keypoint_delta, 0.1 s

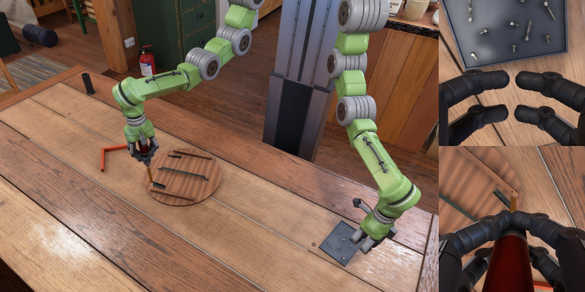R -257 751 775, 2 100 1, -90 2 -43, 0, tips 19 -6 146, 18 6 145, -18 10 146, -18 -11 146. L 447 880 510, -3 100 1, 84 2 54, 4, tips 18 10 131, 18 -10 131, -18 -11 131, -18 11 131. Base. Camera 1710, 0 68 74, 100 0 0

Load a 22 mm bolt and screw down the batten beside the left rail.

R501501500499499499499499499t499509496i500487494m500485493r500515493 L501500499501500495508500500t500499500i500500500m500500500r500500500
